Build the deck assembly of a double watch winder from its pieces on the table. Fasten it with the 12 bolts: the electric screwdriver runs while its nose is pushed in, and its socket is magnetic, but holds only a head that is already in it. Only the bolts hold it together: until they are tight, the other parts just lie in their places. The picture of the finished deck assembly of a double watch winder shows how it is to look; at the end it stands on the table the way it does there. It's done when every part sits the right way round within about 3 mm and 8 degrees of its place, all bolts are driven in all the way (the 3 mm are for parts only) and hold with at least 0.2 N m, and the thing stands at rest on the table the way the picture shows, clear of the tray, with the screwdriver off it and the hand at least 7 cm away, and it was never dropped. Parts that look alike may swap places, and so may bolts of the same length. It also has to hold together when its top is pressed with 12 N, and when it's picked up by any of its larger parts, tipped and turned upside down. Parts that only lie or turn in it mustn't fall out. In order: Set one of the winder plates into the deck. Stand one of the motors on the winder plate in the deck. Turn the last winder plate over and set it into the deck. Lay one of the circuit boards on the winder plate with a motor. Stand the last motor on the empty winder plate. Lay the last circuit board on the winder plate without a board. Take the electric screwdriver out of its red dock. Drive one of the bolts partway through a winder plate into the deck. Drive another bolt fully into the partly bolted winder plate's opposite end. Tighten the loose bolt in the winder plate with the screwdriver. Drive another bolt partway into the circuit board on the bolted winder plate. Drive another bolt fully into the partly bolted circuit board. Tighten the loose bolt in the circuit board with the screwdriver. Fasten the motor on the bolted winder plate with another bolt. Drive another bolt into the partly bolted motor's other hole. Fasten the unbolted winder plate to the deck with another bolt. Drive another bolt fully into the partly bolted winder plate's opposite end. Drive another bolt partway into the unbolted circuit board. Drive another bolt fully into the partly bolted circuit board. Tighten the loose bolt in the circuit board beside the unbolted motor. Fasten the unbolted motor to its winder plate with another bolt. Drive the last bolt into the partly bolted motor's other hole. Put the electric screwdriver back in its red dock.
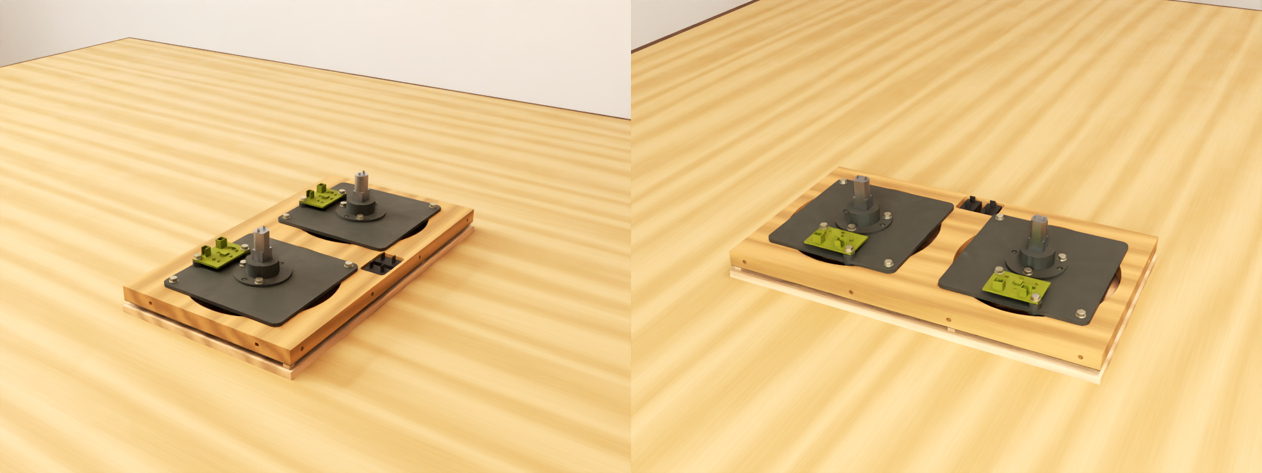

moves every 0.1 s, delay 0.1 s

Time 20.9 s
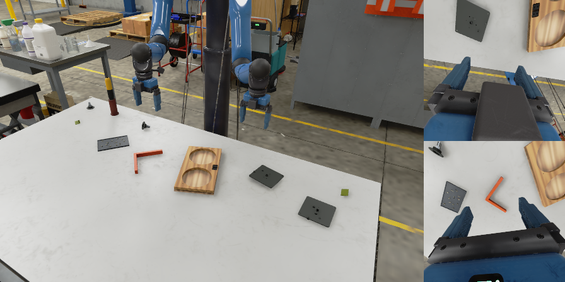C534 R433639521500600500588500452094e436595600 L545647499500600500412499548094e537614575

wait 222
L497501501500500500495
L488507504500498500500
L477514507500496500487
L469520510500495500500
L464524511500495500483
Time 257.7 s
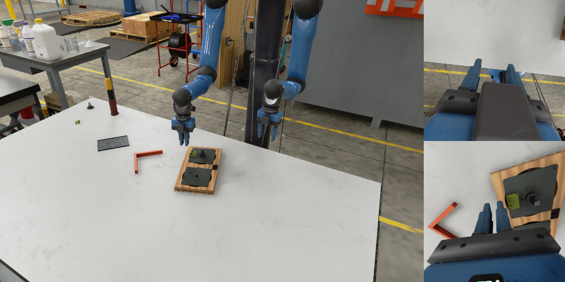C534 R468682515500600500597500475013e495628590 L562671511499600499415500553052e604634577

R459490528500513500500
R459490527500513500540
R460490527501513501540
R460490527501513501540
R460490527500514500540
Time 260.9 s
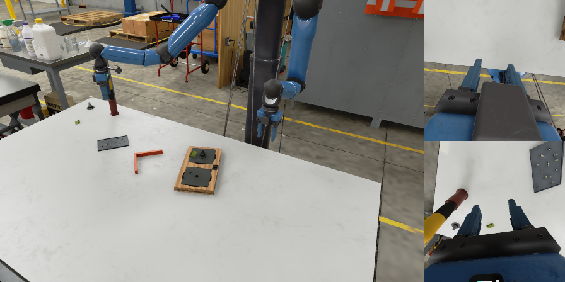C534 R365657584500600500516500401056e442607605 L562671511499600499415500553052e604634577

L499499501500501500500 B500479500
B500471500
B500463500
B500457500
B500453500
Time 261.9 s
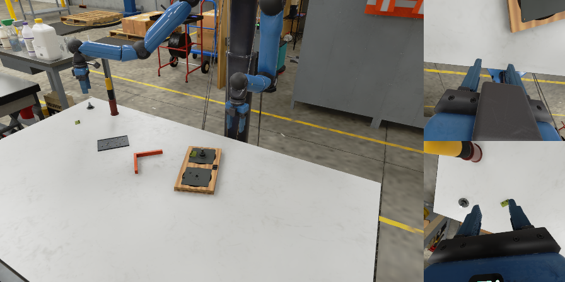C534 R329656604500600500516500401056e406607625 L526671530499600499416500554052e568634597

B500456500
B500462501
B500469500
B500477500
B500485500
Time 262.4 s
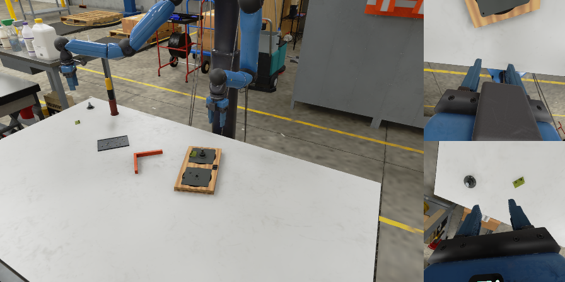C534 R309657615500600500516500401056e386607636 L506671542499600499416500554052e548634607

hold
hold
hold
hold
hold
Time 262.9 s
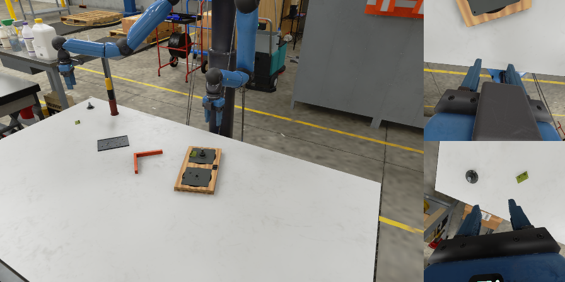C534 R306656616500600500516500401056e383607638 L503671543499600499416500554052e545634609

hold
hold
hold
hold
hold
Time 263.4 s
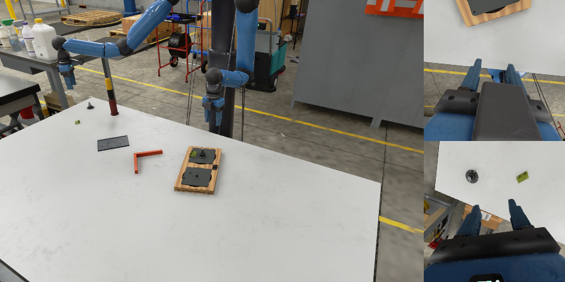C534 R306657617500600500516500401056e383607638 L503671543499600499416500554052e545634609

hold
hold
hold
hold
R502503503
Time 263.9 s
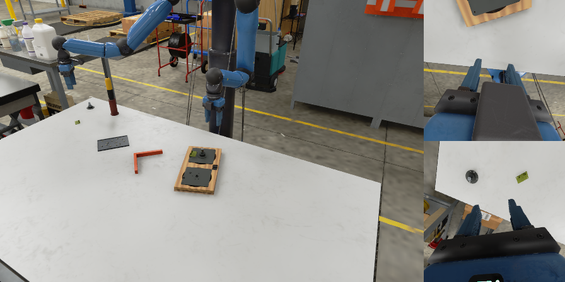C534 R306657616500600500516500401056e383607638 L503671543499600499416500554052e545634609

R506510509
R509519517
R512525524
R514527527
R514526526
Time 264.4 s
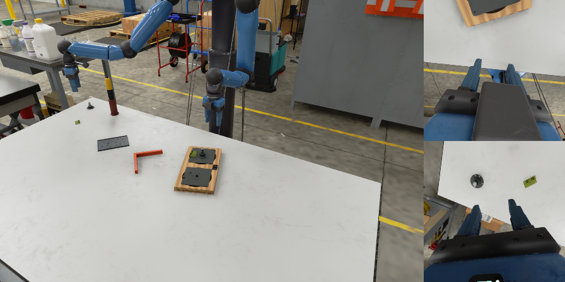C534 R310664623500600500516500401056e387612641 L503671543499600499416500554052e545634609

R512523522
R509517516
R505510510
R503504505
hold
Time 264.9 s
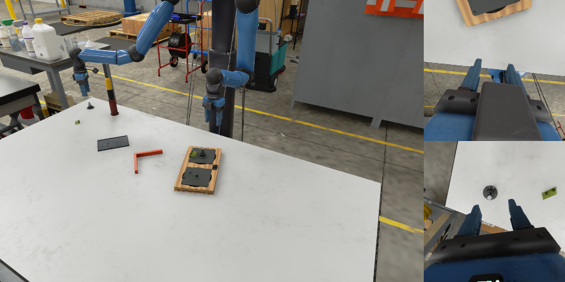C534 R315675634500600500516500401056e394618647 L503671543499600499416500554052e545634609

hold
hold
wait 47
R500500500500501500493
R499504501500511500500
R499510503500523500500
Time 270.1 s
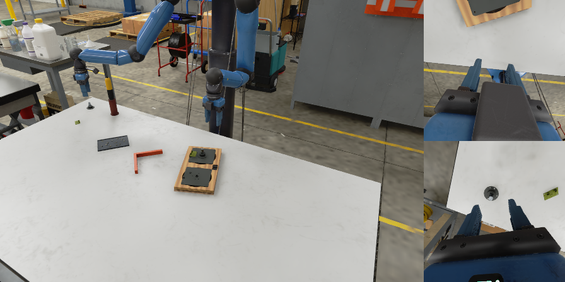C534 R316676634500600500513500401056e395618647 L503671543499600499416500554052e545634609

R499514505500532500500
R499515505500535500493
R499516504500525500500
R500516502500512500493
R501510501
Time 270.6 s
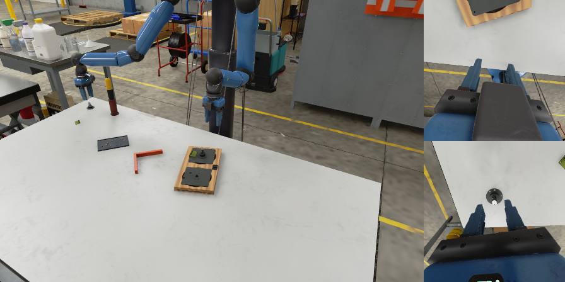C534 R315685636500600500462500408035e394618647 L503671543499600499416500554052e545634609

R500503500500501501497
hold
hold
hold
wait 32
R501504500500500500497
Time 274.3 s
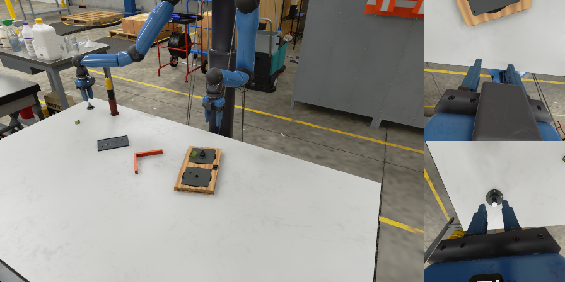C534 R315686636500600500461500408032e394618648 L503671543499600499416500554052e545634609

R500510500500500500507
R500513500500500500505
R500511500
R500509500
R500507500
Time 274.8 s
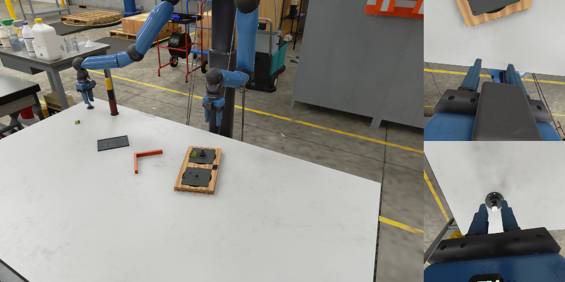C534 R315690636500600500461500408029e393617647 L503671543499600499416500554052e545634609

R500506500
R500505500
R500504500
R500504500
R500503500
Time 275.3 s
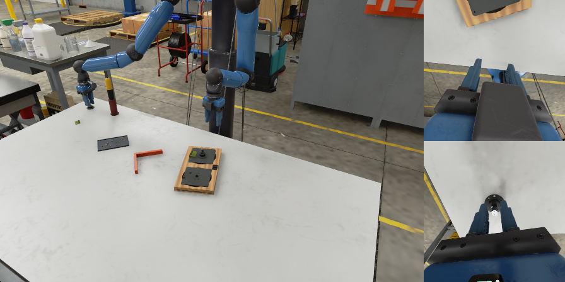C534 R315694636500600500461500408027e392617647 L503671543499600499416500554052e545634609

hold
R500501500
R500500500500500500473
hold
hold
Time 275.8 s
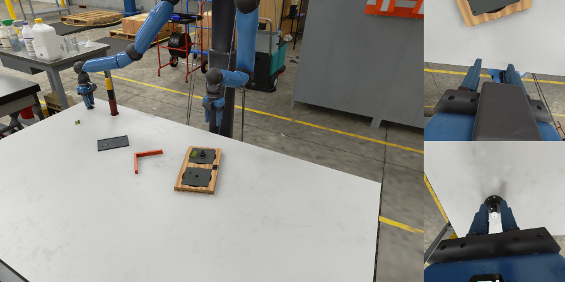C534 R315695636500600500461500408026e392616647 L503671543499600499416500554052e545634609

hold
hold
hold
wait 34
R501496501
R501487501
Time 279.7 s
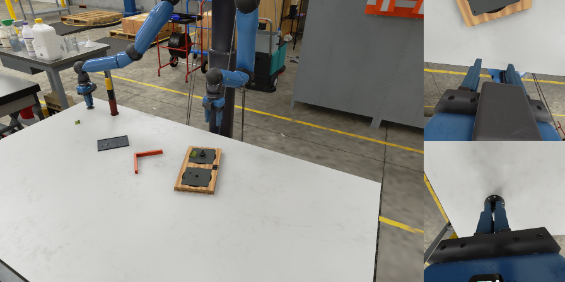C534 R315695636500600500461500408009e392616647 L503671543499600499416500554052e545634609

R502478496500501500500
R506474485500504499500
R511477473500507499500
R515486462500509500500
R516494456500510500500
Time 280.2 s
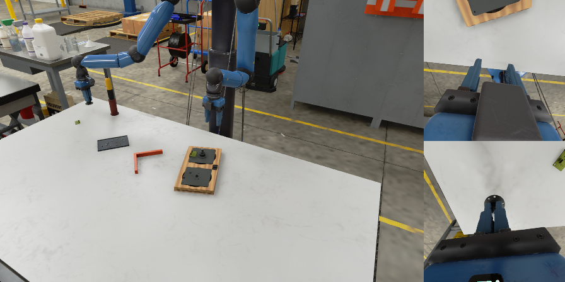C534 R317684630500600500456500410009e396619645 L503671543499600499416500554052e545634609

R516497454500511500500
R516497455500512500500
R517496456500512500500
R519495457499512499500
R520495456499512499500
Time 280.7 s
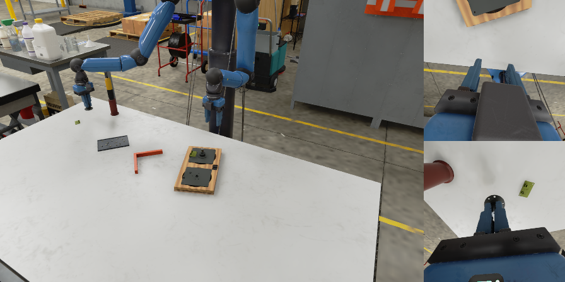C534 R328681603500600501436500423009e401620634 L503671543499600499416500554052e545634609

R521495456500512500500
R522495457500513500500
R523495458499513500500
R525496459499513500500
R526496459500513500500
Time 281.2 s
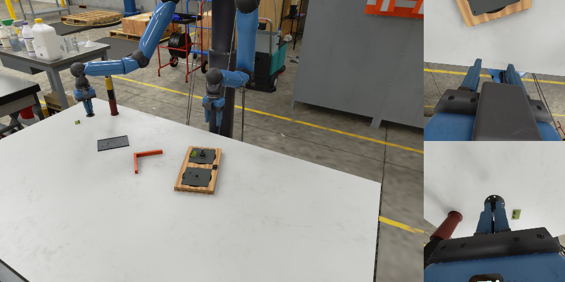C534 R339679581500600500421500439009e405620626 L503671543499600499416500554052e545634609

R526496459500513500500
R527496459500513500500
R529496460499513500500
R530496461499514500500
R531496463500514499500
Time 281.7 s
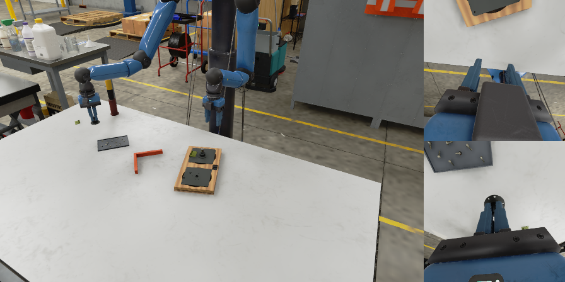C534 R354677558499600500408500461009e409617616 L503671543499600499416500554052e545634609

R532495464500514499500
R533494465499514500500
R534494467499514500500
R536494469500515500500
R537494470500515500500
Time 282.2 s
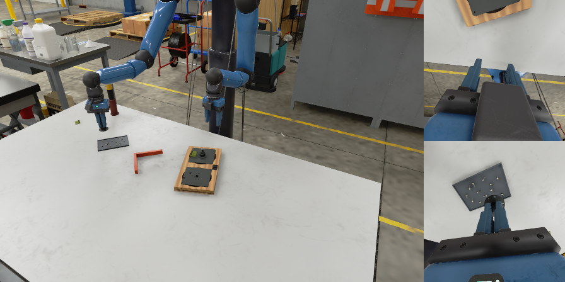C534 R372675539500600500401500488009e415614606 L503671543499600499416500554052e545634609

R537495472500514500500
R532495475500512500500
R522496482500509500500
R513498489500505499500
R505499496499502499500
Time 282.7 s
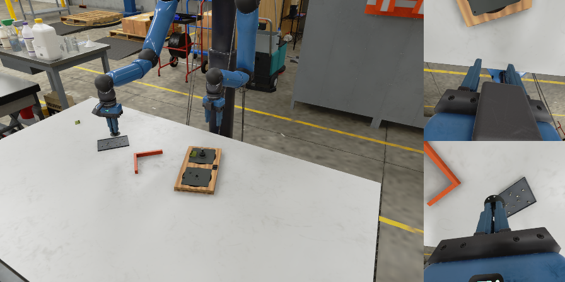C534 R390672524499600500401499512009e422610598 L503671543499600499416500554052e545634609

hold
R500500501500500500500
hold
hold
hold
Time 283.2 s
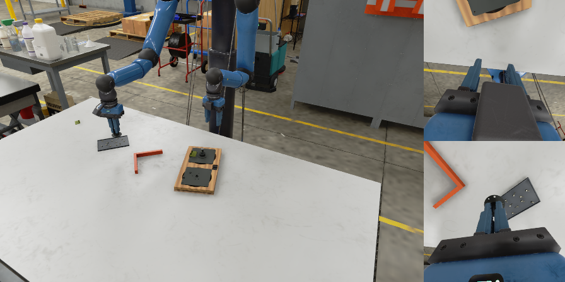C534 R391672523500600500401500514009e422610597 L503671543499600499416500554052e545634609

hold
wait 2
B500503500
B500509500
B500517500
R502499499 B500525500
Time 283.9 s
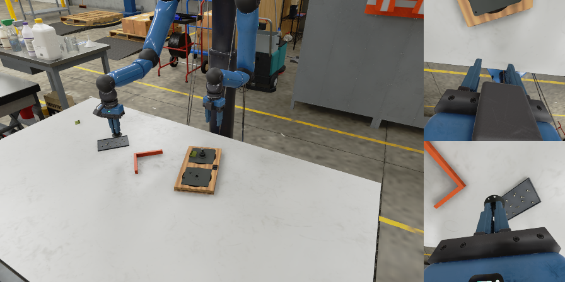C534 R393672522501600500401501514009e425610595 L505671542499600499416500554052e548634607

B500532500
B500537500
B500542500
B500548500
B500552500
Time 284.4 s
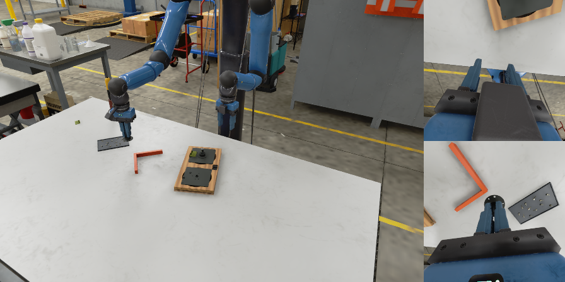C534 R409672514500600500401500514009e439610587 L521671533499600499416500554052e562634600

B500555500
B500558500
B500560500
B500561500
B500561499
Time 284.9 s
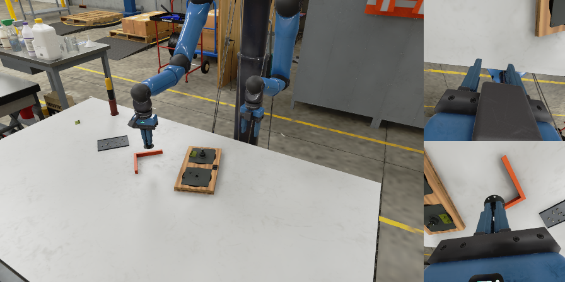C534 R439672497500600500401500514009e473610569 L551671517499600499416500554052e595634581

B500560499
B500558500
B500555500
B500551500
B500547500
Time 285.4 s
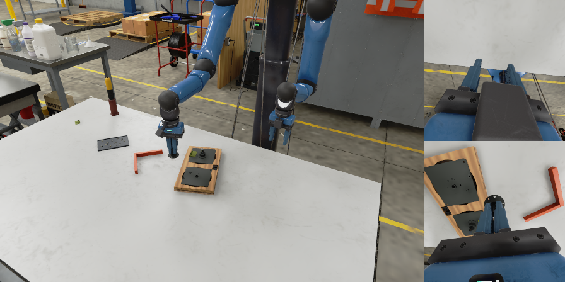C534 R464672483500600500401500514009e495610556 L576671502499600499416500554052e618634569

B500542500
B500537500
B500530500
B500523500
B500516500
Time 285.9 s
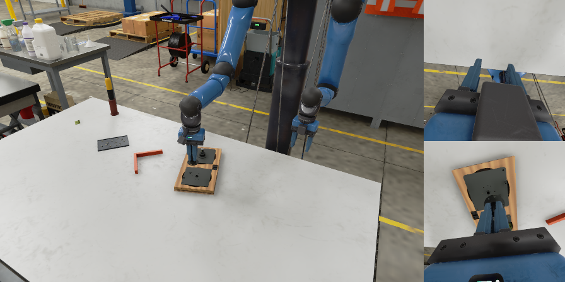C534 R484672472500600500401500514009e515610546 L596671491499600499416499554052e637634558

B500509500
hold
hold
hold
hold
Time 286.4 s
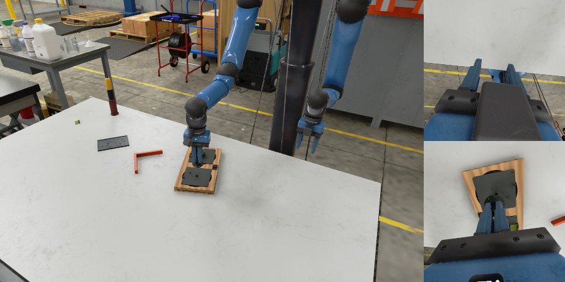C534 R488672470500600500401500514009e518610543 L600671489499600499416500554052e641634556

hold
hold
hold
hold
hold
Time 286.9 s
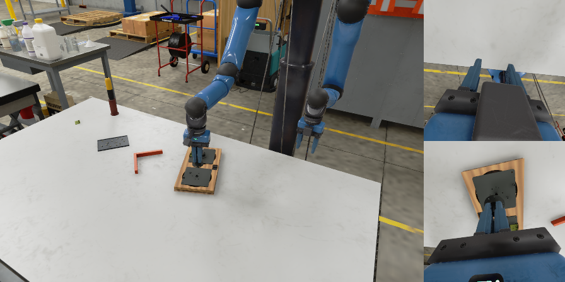C534 R488672470500600500401500514009e519610543 L600671489499600499416500554052e641634556

hold
hold
hold
hold
R500501500
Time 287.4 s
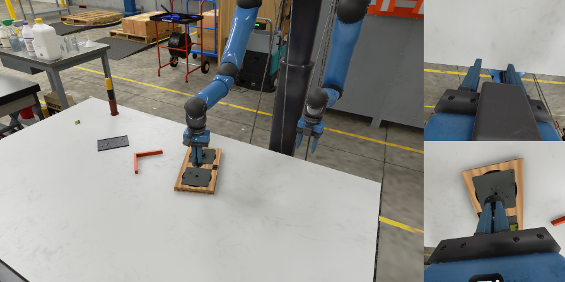C534 R488672470500600500401500514009e518610543 L600671489499600499416500554052e641634556

R497509501
R495518502
R497522502
R499522500
R500519499
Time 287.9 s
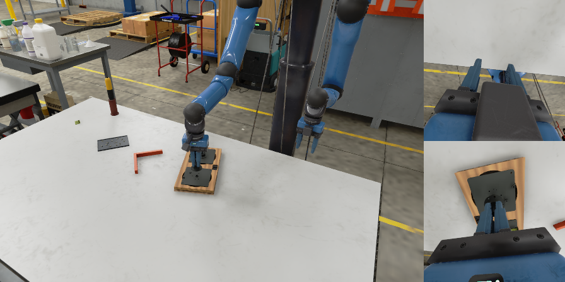C534 R486680470500600500401500514009e517608542 L600671489499600499416500554052e641634556

R501516499
R501509500
R500502500
hold
hold
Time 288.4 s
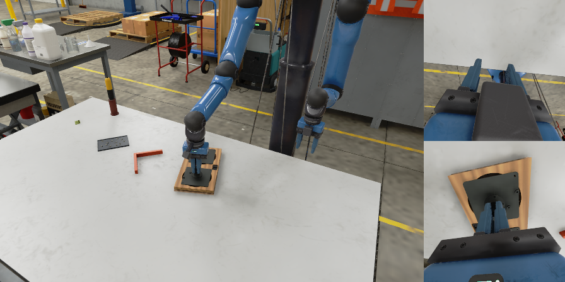C534 R486686470500600500401500514009e517607541 L600671489499600499416500554052e641634556

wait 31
R500501500
R500502500
R500502500499500501500
R500502500
hold
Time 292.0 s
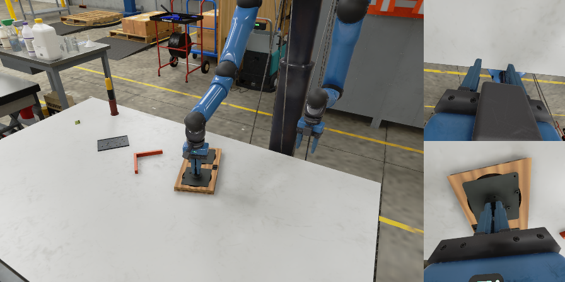C534 R486687470499600499401500514009e517607541 L600671489499600499416500554052e641634556

R500500500
hold
hold
R500500501
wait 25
R501500500
R501501500
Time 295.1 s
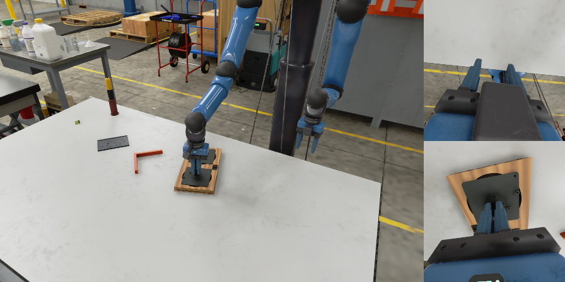C534 R486687470499600499401499514009e517607542 L600671489499600499416500554052e641634556

hold
R500501500
R500501500
R500501500
R500501500
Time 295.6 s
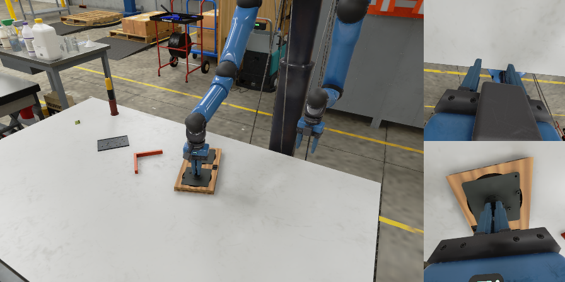C534 R487688470499600499401499514009e517607541 L600671489499600499416500554052e641634556

hold
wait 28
R500500500500500500514
R500500500500500500513
hold
hold
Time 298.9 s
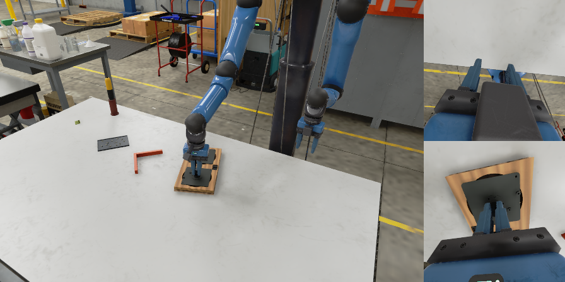C534 R487688470499600499401499514019e517607541 L600671489499600499416500554052e641634556

hold
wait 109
R500494500
R500483501
R500477504500494500500
R497479509501482500500
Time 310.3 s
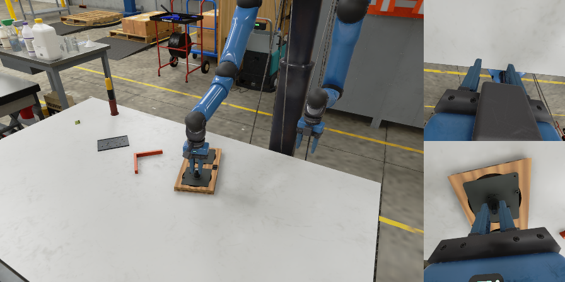C534 R486685470499600499401499514022e518608542 L600671489499600499416500554052e641634556

R494485513501470500500
R492493516500462500500
R492497518500458500534
R491498518501457500500
R492498517501457500500
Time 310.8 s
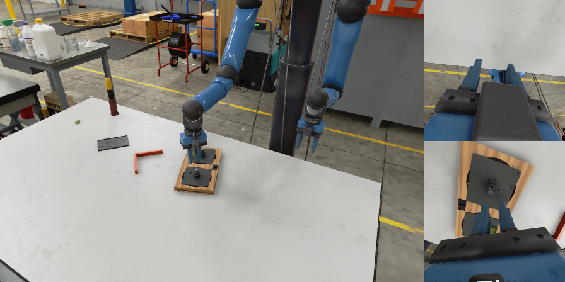C534 R483678477499600499410499457022e518615550 L600671489499600499416500554052e641634556

R492498518501457500500
R492498518500456500500
R492499518500456500500
R491498518501457500500
R491498518501457500500
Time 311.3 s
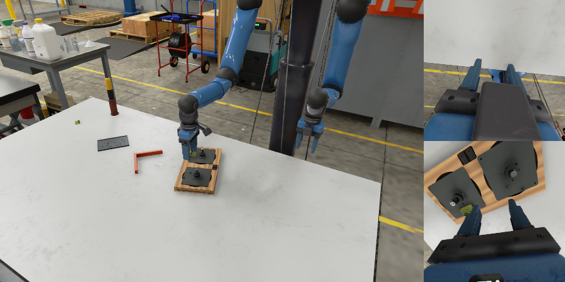C534 R478677488500600499479499402056e518620558 L600671489499600499416500554052e641634556

R490498517500456500500
R491498518500456500500
R491498517500458500500
R492499517501460500500
R493499514501465500500
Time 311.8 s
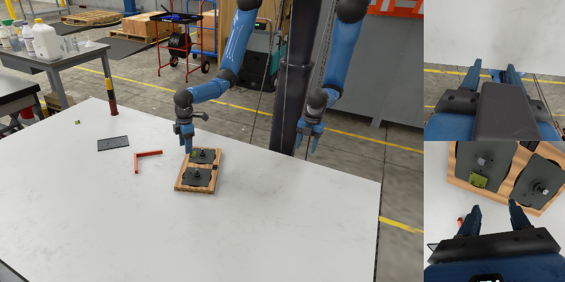C534 R473676497500600499551499414056e518623564 L600671489499600499416500554052e641634556

R496499510500475500500
R498499506500485500500
hold
R499500500500499500500
hold
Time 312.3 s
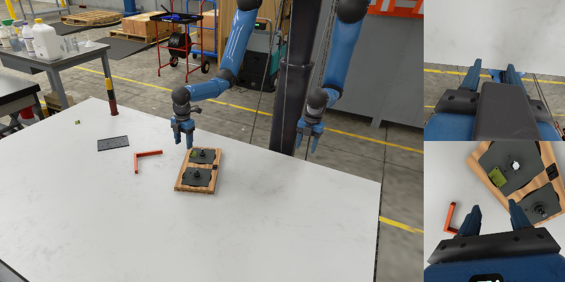C534 R471676502500600500581500441056e518624566 L600671489499600499416500554052e641634556

hold
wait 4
B500498500
B500494500
B500489500
R499500501 B500484500
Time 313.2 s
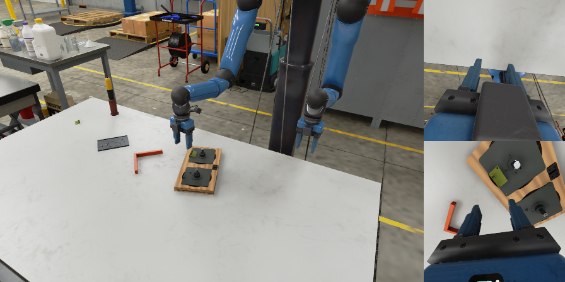C534 R470676502500600500581500441056e517624567 L599671490499600499416499554052e640634556

B500479500
B500474500
B500469500
B500466501
B500462501
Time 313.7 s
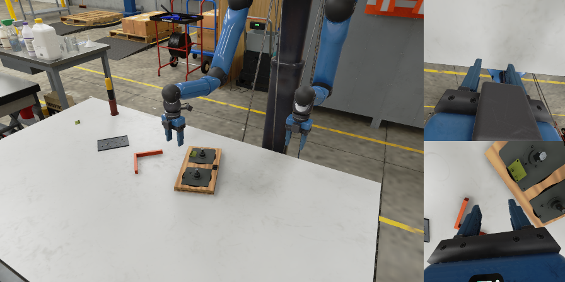C534 R459676508500600500581500441056e506624573 L588671496499600499416500554052e629634562

B500458500
B500454500
B500451500
B500448500
B500446500
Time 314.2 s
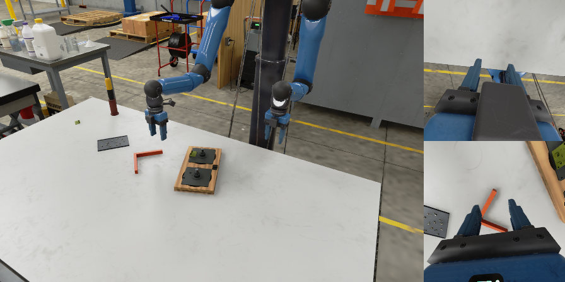C534 R438676520500600500581500441056e485624584 L567671508499600499416500554052e608634574

B500443500
B500441501
B500440501
B500439500
B500437500
